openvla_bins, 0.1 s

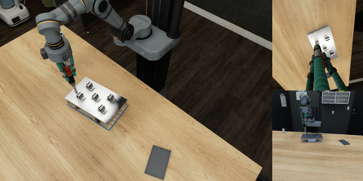R -324 -76 1042, 0 57 82, 21 -80 55, 33. Base. Camera 1080, 0 -56 -83

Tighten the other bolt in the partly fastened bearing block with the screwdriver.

134 129 123 128 128 128 0 128 128 128
